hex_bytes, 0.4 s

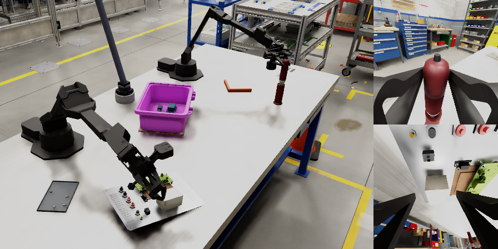R -68 759 847, 38 89 25, -54 0 84, 66. L 509 637 1651, 24 24 -94, -97 -1 -25, 35. Camera 852, 2 52 86, 100 -3 0

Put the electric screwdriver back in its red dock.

8008008008008008000007EA8068028008008009F9
